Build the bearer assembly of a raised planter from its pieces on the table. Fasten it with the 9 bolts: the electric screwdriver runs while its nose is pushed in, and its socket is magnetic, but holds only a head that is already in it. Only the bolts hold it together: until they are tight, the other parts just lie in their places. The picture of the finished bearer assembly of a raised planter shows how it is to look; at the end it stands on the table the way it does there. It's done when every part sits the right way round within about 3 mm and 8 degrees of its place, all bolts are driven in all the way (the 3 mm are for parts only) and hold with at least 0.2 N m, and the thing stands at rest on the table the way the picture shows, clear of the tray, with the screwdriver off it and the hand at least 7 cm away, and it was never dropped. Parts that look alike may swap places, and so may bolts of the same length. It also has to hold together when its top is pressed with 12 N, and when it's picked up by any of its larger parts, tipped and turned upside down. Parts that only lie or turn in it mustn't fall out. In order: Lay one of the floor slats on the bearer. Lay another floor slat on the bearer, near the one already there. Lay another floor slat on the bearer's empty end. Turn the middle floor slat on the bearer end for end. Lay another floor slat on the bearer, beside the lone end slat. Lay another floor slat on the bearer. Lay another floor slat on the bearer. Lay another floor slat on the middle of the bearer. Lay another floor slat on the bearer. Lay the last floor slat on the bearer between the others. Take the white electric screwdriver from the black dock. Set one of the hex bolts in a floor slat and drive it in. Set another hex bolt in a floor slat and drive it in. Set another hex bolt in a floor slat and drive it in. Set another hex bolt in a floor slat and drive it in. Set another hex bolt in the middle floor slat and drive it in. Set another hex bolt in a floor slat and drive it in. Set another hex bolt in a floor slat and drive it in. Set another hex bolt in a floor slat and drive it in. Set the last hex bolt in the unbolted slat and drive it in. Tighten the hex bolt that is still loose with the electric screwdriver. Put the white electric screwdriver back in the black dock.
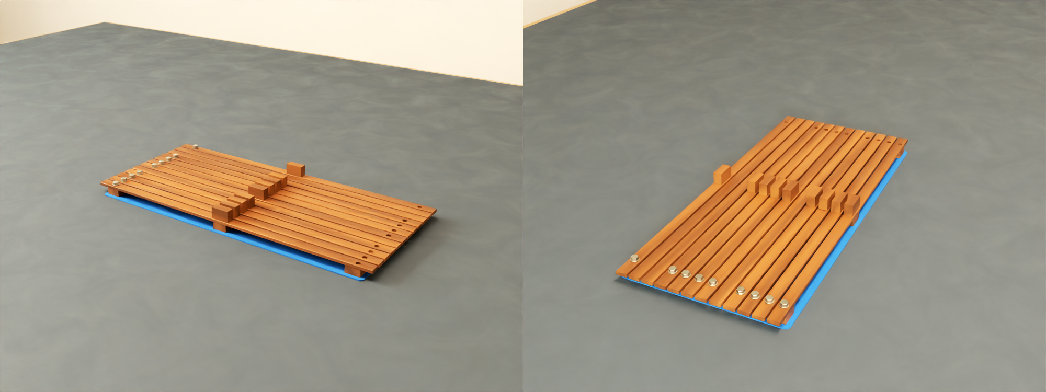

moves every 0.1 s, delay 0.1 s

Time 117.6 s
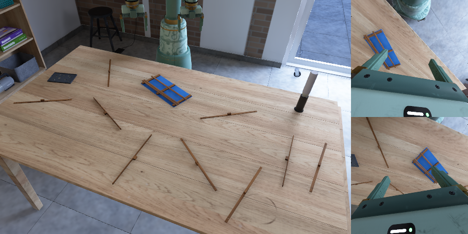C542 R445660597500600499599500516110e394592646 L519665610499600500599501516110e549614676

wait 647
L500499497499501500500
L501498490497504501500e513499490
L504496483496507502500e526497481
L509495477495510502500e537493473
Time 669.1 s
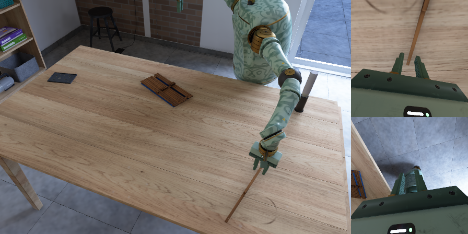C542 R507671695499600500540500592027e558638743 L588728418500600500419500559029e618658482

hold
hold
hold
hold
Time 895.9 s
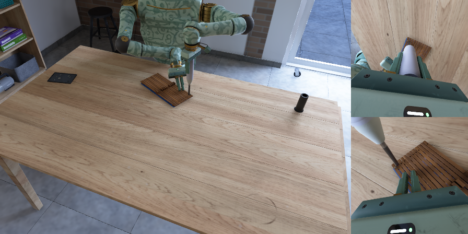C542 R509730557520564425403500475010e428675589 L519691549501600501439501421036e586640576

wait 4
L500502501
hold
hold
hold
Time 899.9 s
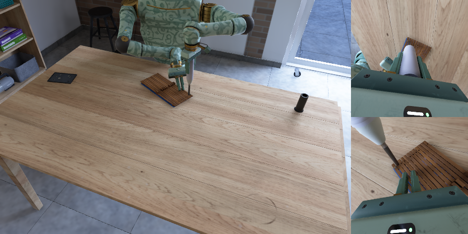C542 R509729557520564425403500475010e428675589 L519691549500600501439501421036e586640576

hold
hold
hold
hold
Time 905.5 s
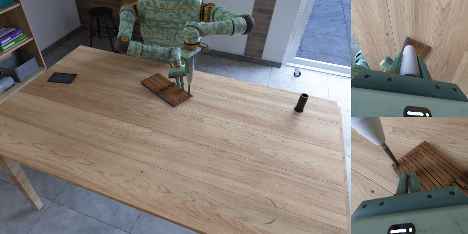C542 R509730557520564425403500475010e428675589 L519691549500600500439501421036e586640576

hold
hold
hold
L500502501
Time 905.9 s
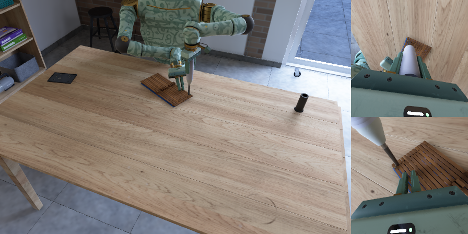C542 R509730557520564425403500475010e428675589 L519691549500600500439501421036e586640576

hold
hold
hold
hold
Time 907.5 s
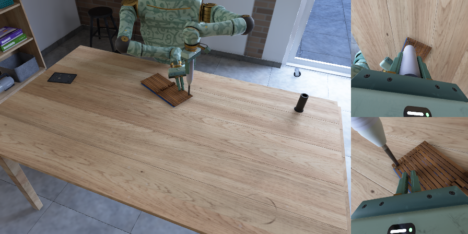C542 R509730557520564425403500475010e428675589 L519692549500600500439500421036e586641576

hold
hold
L500502501
hold
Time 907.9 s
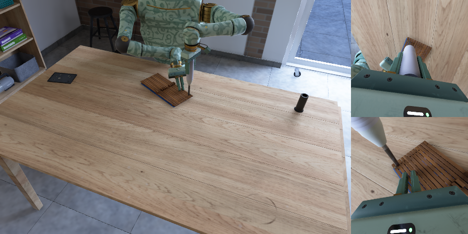C542 R509729557520564425403500475010e428675589 L519692549500600500439501421036e586641576

hold
L500502500
hold
hold
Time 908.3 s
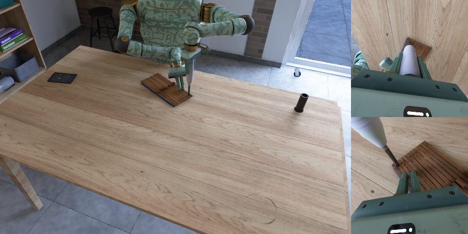C542 R509729557520564425403500475010e428675589 L519692549500600500439501421036e586641576

hold
L500502501
hold
hold
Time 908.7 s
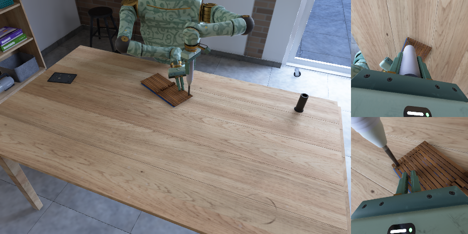C542 R509729557520564425403500475010e428675589 L519693549500600500439500421036e586641576

L500502500
hold
hold
hold
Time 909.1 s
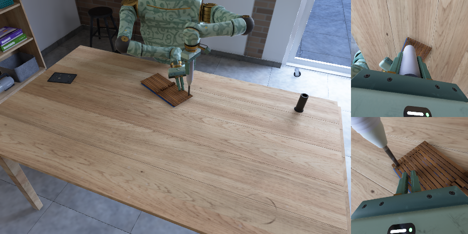C542 R509729557520564425403500475010e428675589 L519693549500600500439501421036e586641576

hold
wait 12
R500500500
R500502500 L500500500
R500503501 L500499500
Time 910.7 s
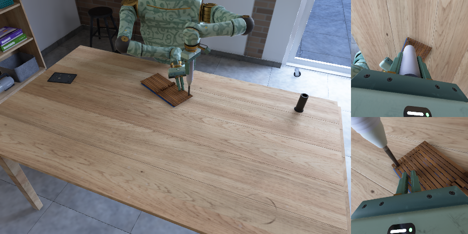C542 R509730557520564425403500475010e429676589 L519692549500600501439501421036e586641576

L500498501
R500501500 L500497501
L500495500
R500500500 L500491500
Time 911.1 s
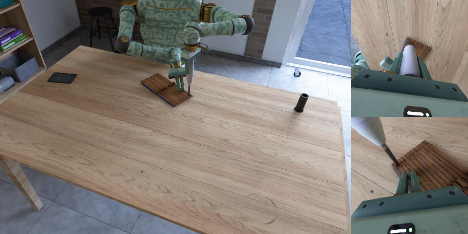C542 R509730556520563425403500475010e429676589 L519692549500600500439501421036e586641576

R499499501 L499488501
R499493501 L500486501
R500484501 L500483500
R493481502501503500500 L500481499500495500500
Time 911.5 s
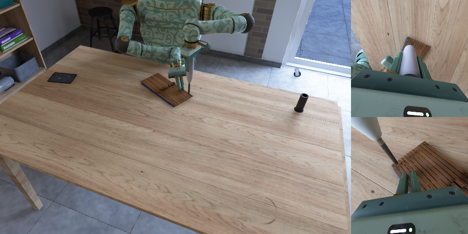C542 R509727557520564425403500475010e428674588 L519687549500600500439501421036e586637576

R481483504502508500500 L499482500500489500500
R469488505503513499500 L499486500500484500500
R462495506505517499500 L499490500500482500500
R458500507505519500500 L499492499500482500500
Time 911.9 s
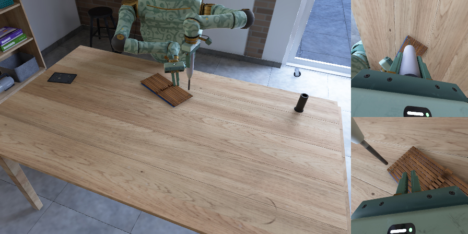C542 R497722558508567426400502491010e422673589 L519681548500600501457501410036e585632577

R458501509505519500500 L499492500500482500500
R458501509505519500500 L499492500500482500500
R458502509505519500500e482494502 L499492500500482500500
R457501509505519499500 L499492500500482500500
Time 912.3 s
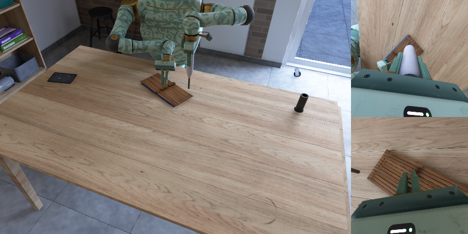C542 R477723562487573433402503522010e414673590 L519678548500600501486501401036e584628578

R457500509505520499500 L499493500500482500500
R457500509505520499500 L500492500499481500500
R458500509505519499500 L500492500499481500500
R459501510505519498500 L499492500500482500500
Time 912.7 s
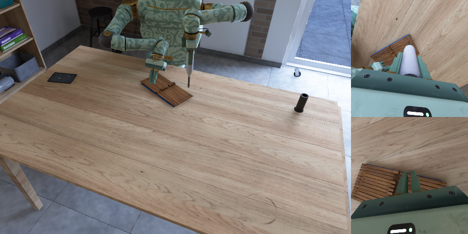C542 R459723565472578444412503547010e404668592 L518676548500600500514500401036e583624580

R458501510505519497500 L498493500500482500500
R458501510505519497500 L499493501500482500500
R459501510504519497500 L499492501500482500500
R460501511504519497500e473494515 L499492500500482500500
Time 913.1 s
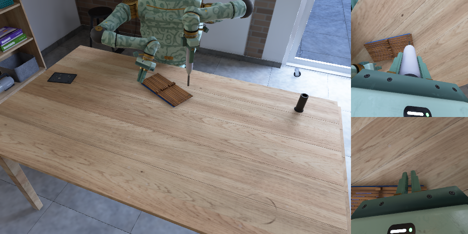C542 R444724569464582456426503567010e393663596 L518674548500600501537501407036e582620581

R459500511504519497500 L499492499500482500500
R460500510504519496500 L499492500500482500500
R460500510503519496500 L499492500500482500500
R461500510503519496500 L499493500500483500500
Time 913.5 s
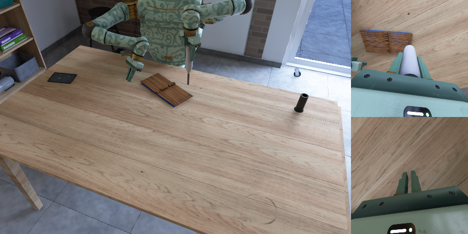C542 R427724573459587472447503585010e380661605 L517671548500600501561501420036e580617582

R461500511503519496500 L499493500500485500500
R461500510502519496500 L500495501500489500500
R461500510501518496500 L500496501
R462501510501518495500
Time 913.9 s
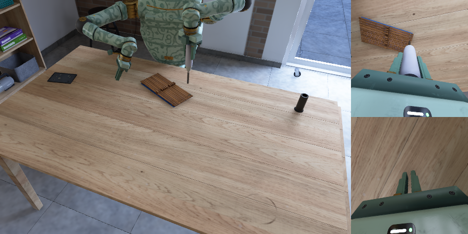C542 R410724577459590486473503596010e369659616 L517670547499600501573501431036e580614583

R462501510501519495500
R462500509501518495500
R462499509500518495500
R462500509500518495500
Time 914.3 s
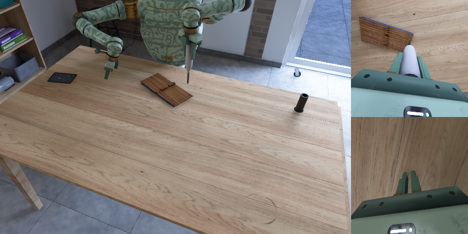C542 R391725581465594499503503600010e361659630 L517670547499600501572501431036e580614583

R462500509500518495500
R462500509499519496500
R463499509499519496500
R463499509498518495500
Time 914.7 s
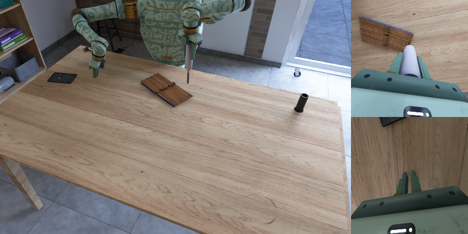C542 R377725584472596506528502596010e356658642 L517670547499600501572501431036e580614583

R463500508498518495500
R463500508498518496500
R463500508497518496500
R462500509497518496500
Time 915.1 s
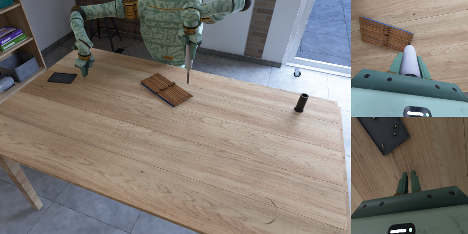C542 R361725587481598509552502585010e354658651 L517670547499600501572501431036e580614583

R462499508497518496500
R463499507496518497500
R463500508496519497500
R463500507496518497500
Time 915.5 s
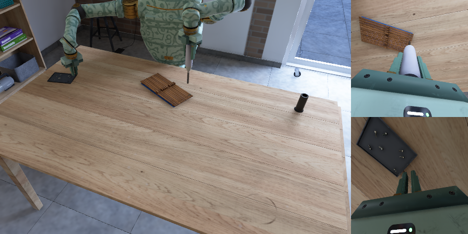C542 R345725590489599509574502568010e353657656 L517670547499600501572501431036e580614583

R463500506496518497500
R463500506495518498500
R462499507495518498500
R463499506496518498500
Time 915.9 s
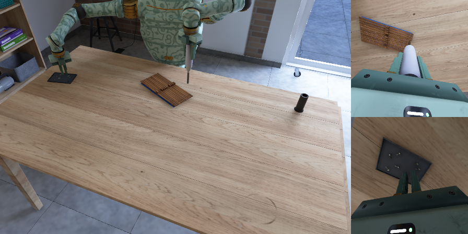C542 R329726592496600504589502545010e353657658 L517670547499600501572501431036e580614583

R464499505496518497500
R473503504496513498500
R486508503498507500500
R495508502
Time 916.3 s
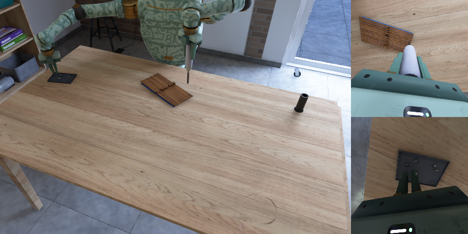C542 R317727594500600501596500527010e353659655 L517670547499600501572501431036e580614583

R499504501
hold
hold
hold
hold
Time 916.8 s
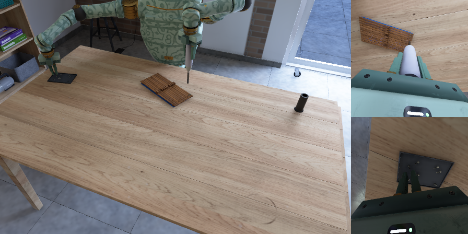C542 R317728594499600501596501527010e353659655 L517670547499600501572501431036e580614583

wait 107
R500500501
R501503501
R501504501500499500500
R500504501
R500504502
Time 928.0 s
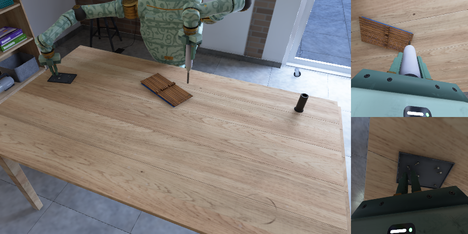C542 R317730594499600501596501528010e354659655 L517670547499600501572501431036e580614583

R500505502499499500500
R500505502
R501504502500499500500
R501504501500499500500
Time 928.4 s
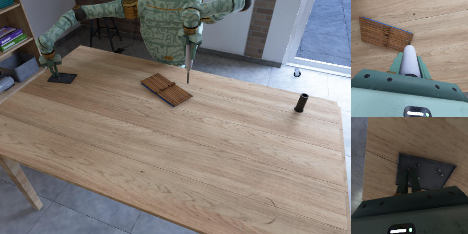C542 R317732595499600500596501529010e353660655 L517670547499600501572501431036e580614583

R500504501500499500500
R499503501500499500500
R500501501
R500501501
